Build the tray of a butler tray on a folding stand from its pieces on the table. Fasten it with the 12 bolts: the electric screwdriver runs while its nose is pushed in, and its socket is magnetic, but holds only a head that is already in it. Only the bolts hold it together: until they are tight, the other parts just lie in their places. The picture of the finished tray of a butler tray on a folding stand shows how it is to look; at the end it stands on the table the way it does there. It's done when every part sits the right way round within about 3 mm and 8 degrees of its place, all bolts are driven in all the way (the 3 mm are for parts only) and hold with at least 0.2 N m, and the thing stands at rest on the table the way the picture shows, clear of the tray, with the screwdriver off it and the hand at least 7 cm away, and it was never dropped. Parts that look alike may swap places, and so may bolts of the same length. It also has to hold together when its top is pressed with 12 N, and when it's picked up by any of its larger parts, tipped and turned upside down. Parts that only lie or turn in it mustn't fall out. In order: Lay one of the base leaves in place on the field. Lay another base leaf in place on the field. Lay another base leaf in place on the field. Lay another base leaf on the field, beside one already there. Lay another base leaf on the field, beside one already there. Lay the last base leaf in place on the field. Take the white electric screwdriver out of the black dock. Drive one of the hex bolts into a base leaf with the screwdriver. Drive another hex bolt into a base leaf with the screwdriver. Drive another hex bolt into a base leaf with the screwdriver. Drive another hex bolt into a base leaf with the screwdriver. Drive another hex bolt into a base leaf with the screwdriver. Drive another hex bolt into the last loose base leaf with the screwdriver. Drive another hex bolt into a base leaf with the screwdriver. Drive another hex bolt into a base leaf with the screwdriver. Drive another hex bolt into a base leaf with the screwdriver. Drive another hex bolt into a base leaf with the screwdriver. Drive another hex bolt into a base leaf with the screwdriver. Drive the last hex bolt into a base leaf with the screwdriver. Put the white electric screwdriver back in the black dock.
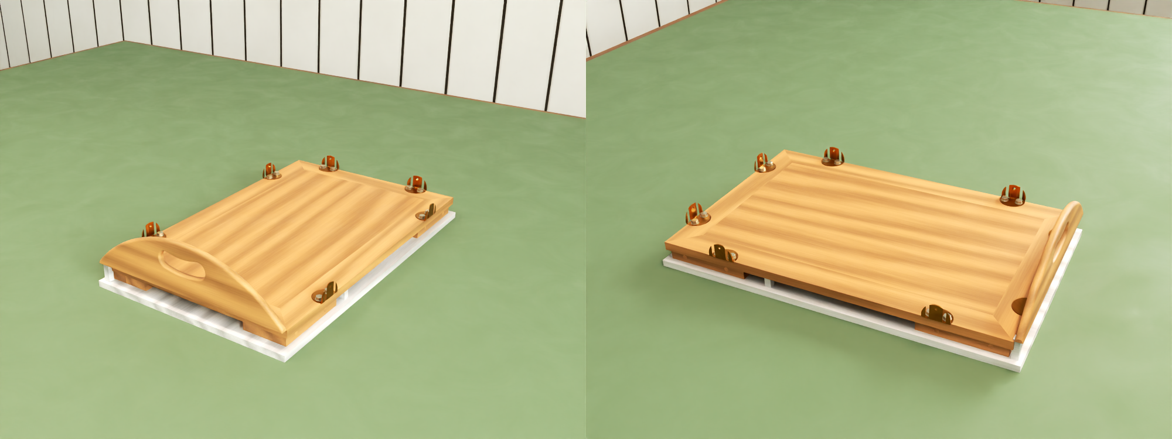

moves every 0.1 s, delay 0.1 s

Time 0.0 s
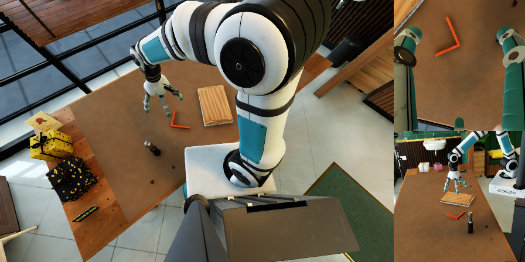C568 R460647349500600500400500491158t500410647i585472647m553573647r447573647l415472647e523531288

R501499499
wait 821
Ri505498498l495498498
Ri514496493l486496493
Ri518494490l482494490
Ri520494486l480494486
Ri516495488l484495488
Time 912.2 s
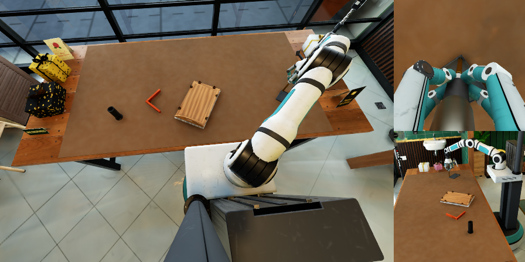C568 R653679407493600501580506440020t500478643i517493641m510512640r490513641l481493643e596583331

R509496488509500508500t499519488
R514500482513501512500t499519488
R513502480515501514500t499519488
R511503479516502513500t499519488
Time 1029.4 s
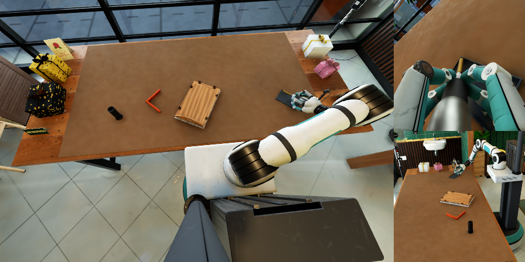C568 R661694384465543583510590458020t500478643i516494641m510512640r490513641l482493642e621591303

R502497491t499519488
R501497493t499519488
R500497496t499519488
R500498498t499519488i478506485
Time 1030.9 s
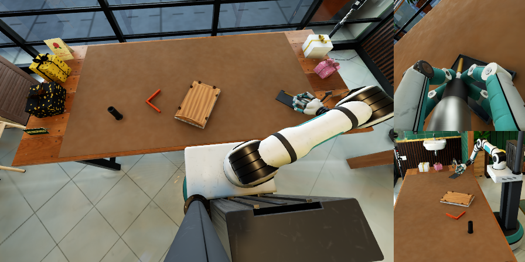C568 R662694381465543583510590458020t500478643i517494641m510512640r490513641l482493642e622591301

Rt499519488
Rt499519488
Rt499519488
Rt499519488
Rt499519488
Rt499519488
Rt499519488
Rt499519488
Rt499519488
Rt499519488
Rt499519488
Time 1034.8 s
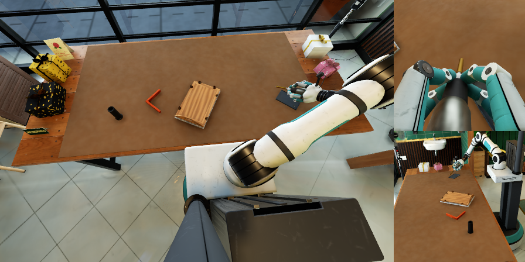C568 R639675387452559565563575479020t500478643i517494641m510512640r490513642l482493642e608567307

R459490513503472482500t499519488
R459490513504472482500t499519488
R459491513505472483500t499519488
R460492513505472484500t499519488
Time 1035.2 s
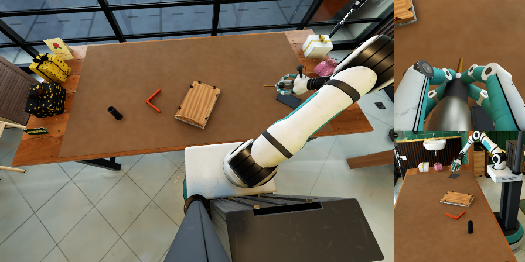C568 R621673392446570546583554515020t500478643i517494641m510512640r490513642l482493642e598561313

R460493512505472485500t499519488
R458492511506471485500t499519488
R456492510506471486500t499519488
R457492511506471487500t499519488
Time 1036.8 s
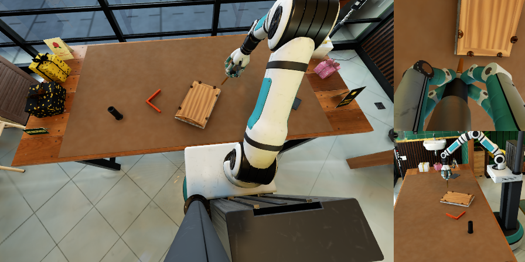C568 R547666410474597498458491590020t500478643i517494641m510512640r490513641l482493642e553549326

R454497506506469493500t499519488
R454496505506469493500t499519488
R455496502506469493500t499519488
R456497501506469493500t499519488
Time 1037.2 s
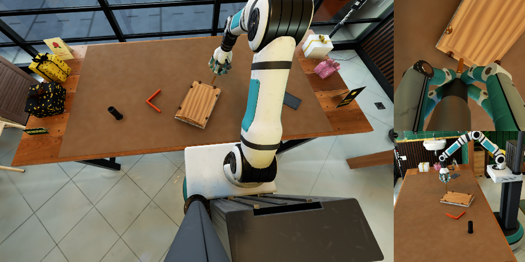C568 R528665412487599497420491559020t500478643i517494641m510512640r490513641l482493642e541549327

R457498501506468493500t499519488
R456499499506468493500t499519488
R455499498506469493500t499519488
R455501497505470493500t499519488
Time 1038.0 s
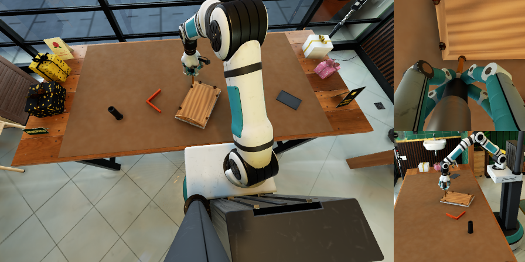C568 R493668412505600508403507478020t500478643i517494641m510512640r490513641l482493642e522552326

R495505500t499519488
R500503500t499519488
R501500499500500500500t499519488
Rt499519488
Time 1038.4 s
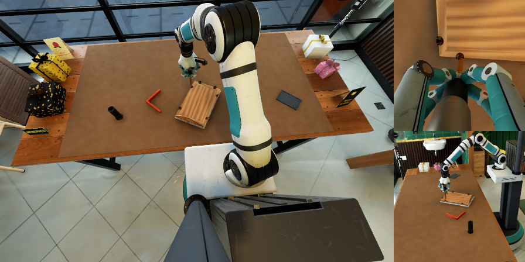C568 R492670412506600507403507475020t500478643i517494641m510512640r490513641l482493642e521554327

Rt499519488
Rt499519488
R501498499t499519488
Rt499519488
Rt499519488
Rt499519488
Rt499519488
Rt499519488
Rt499519488
Rt499519488
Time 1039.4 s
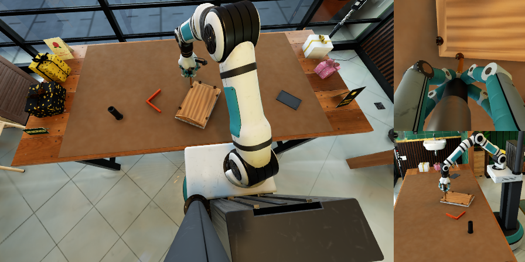C568 R492670412506600507403507475020t500478643i517494641m510512640r490513641l482493642e521554327

Rt499519488
Rt499519488
Rt499519488
Rt499519488
Rt499519488
Rt499519488l527506480
Rt499519488
R503501498t499519488
R505504497t499519488r511481485
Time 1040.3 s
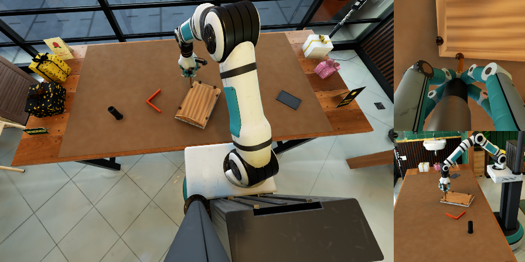C568 R492671412506600507403507475020t500478643i517494641m510512640r490513641l482493642e521554327

R504505498t499519488
R501504499t499519488
R500503499t499519488
R499502499t499519488
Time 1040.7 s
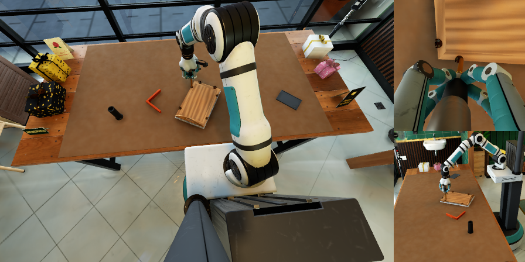C568 R492674412506600507403507475020t500478643i517494641m510512640r490513641l482493642e521554328

R500501500t499519488
Rt499519488
R501499499t499519488
Rt499519488m489485487l527505480
R501499499t499519488
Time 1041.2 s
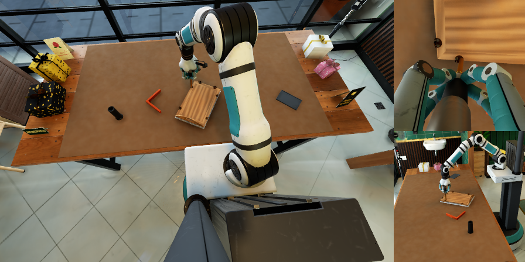C568 R492674412506600507403507475020t500478643i517494641m510512640r490513641l482493642e520555328

Rt499519488
R501499499t499519488
R501500499t499519488
Rt499519488
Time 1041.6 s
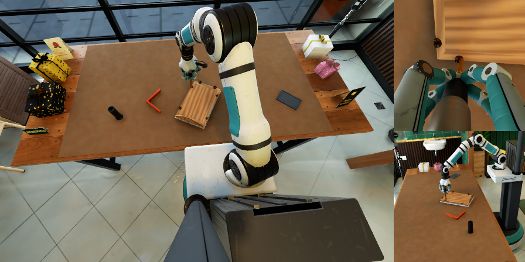C568 R492675412506600507403507475020t500478643i516494641m509512640r489513641l482493642e520555328

Rt499519488
Rt499519488
Rt499519488
Rt499519488
Rt499519488
Rt499519488
Rt499519488
Rt499519488
Rt499519488
Rt499519488
Rt499519488
Rt499519488
Rt499519488r512481484
R501499499t499519488
R502500499t499519488
R502504499t499519488
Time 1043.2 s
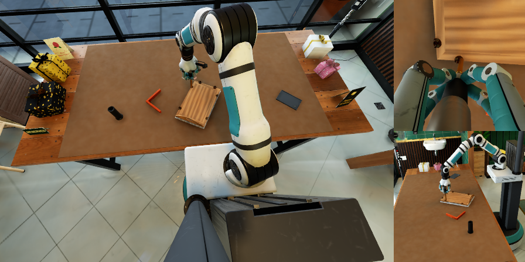C568 R492675412506600507403507475020t500478643i516494641m509512640r490513641l482493642e520556328

R501507499t499519488
R501507499t499519489i479505486r512482485
Rt499519489
Rt499519489
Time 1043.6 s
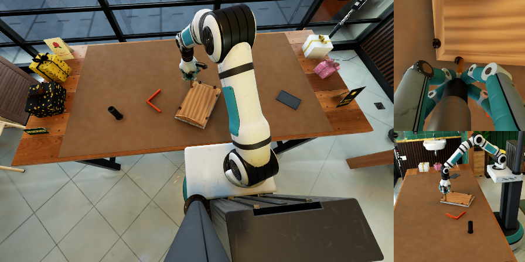C568 R492677412505600508403507475020t500478643i517494641m510512640r490513641l482493642e520556330

Rt499519489
Rt499519489
R501504498t499519489
Rt499519489
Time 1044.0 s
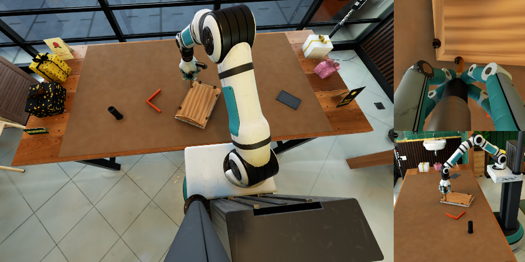C568 R492677412505600507403507475020t500478643i517494641m510512640r490513641l482493642e520557330

Rt499519489
Rt499519489
R502503499t499519489
Rt499519489
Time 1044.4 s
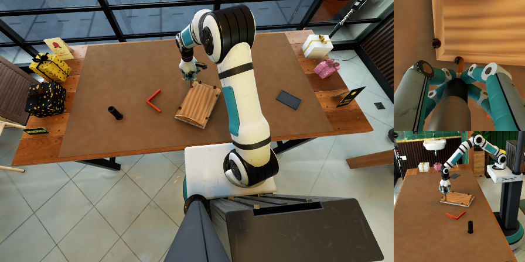C568 R492677412506600507403507475020t500478643i517493641m510512640r490513641l482493642e520557330

Rt499519489
R501504498t499519489
Rt499519489
Rt499519489
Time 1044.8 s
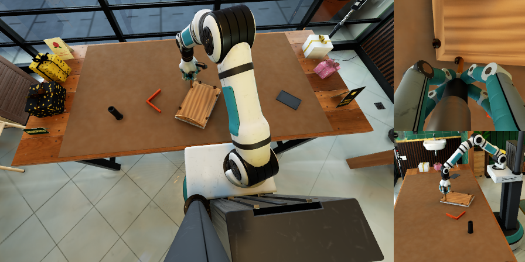C568 R492677412505600507403507475020t500478643i517493641m510512640r490513641l482493642e520557330

Rt499519489l527505481
Rt499519489
Rt499519488r511481485
R502503499t499519488
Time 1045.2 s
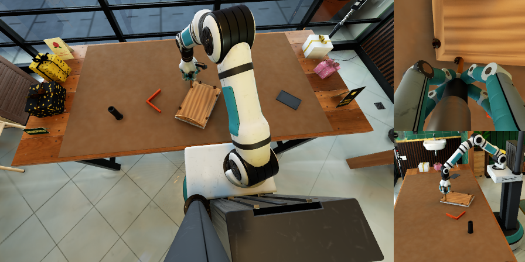C568 R492677412506600507403507475020t500478643i517493641m510512640r490513641l482493642e520557330

Rt499519488
Rt499519489
Rt499519489
Rt499519489
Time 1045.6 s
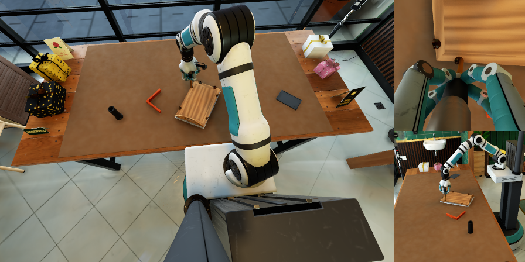C568 R492677412505600507403507475020t500478643i517493641m510512640r490513641l482493642e520557330

R501504499t499519489
Rt499519488i479509485m486487487l527501481
R502504498t499519488r507480486
R502501498t499519488
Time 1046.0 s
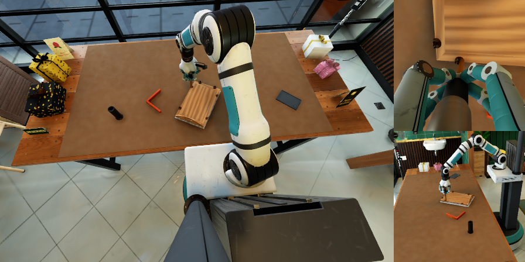C568 R492678413505600508403507475020t500478643i517492641m511511640r491513641l482494642e520557330

R502498498t499519488
Rt499519488m486486488
R501500498t499519488i478508485
Rt499519488
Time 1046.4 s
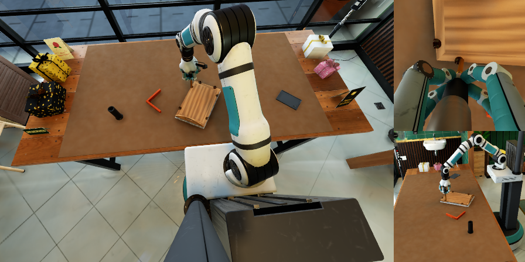C568 R492677412506600507403507475020t500478643i517493641m510512640r491513641l482494642e520556329

Rt499519488
Rt499519488l527502481
Rt499519488
Rt499519488m487486487
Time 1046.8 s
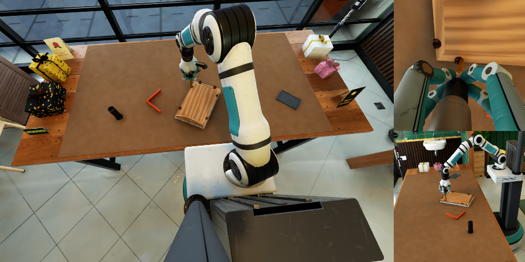C568 R492677412506600507403507475020t500478643i517493641m510512640r490513641l482494642e520556329

Rt499519488
Rt499519488
Rt499520488
Rt499520488i479508485
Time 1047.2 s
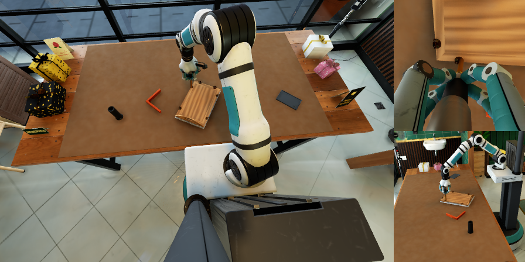C568 R492677412506600507403507475020t500478643i517493641m510512640r490513641l482493642e520556329

Rt499520488
Rt499519488
Rt499520488
Rt499520488
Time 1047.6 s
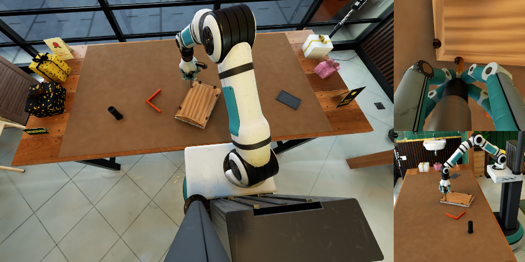C568 R492677412506600507403507475020t500478643i517493641m510512640r490513641l482493642e520556329

Rt499520488
R502501499500500501500t499520488
R507500497502500506500t499520488
R513500494505500511500t499520488
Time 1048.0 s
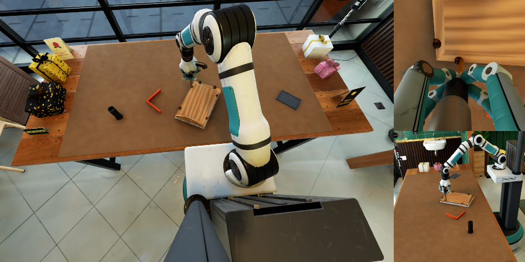C568 R493677412504600508403506475020t500478643i517493641m510512640r490513641l482493642e521555329

R515500492506500514500t499520488r509481486
R515501492506500515500t499520488m487486487
R516502492506500515500t499520488
R516502491506500515500t499520488
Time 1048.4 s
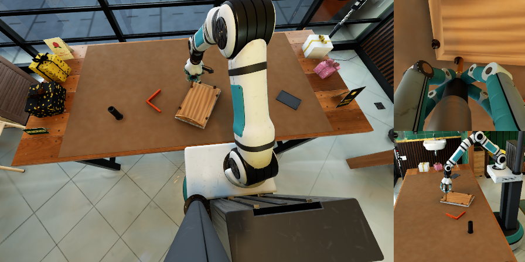C568 R498677409482597518404486475020t500478644i517494641m510512640r490513641l482493642e530548324

R515503492506500515500t499520488
R513503493506500514500t499520488
R509501496504500510500t499520487
R504498498t499520487
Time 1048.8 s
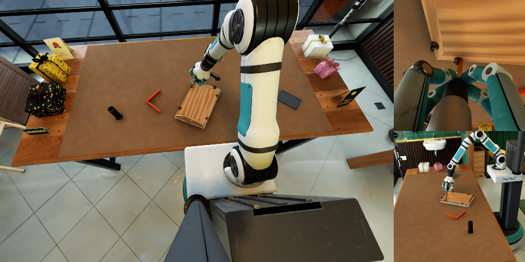C568 R503679407464590526408471473020t500478644i517494641m509512640r489513641l482493642e536546323

R501495500t499520487
R500494500t499520487i478507485l526504481
R502491499500500501500t499520488
R505486498t499520488
